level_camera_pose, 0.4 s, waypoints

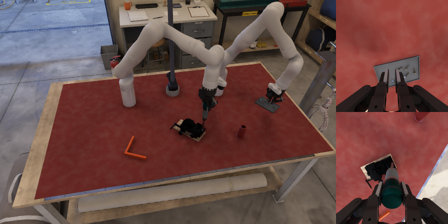R 207 828 864, 1 100 1, 50 0 -87, 34. L 683 995 1087, -7 99 15, -52 -16 84, 12. Camera 1093, 0 71 70, 100 0 0
R552707466501600501550500413034 L671749522493599515448484584012

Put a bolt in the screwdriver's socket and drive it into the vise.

R552707466500600501550500413000 L685750528509599508436500577012
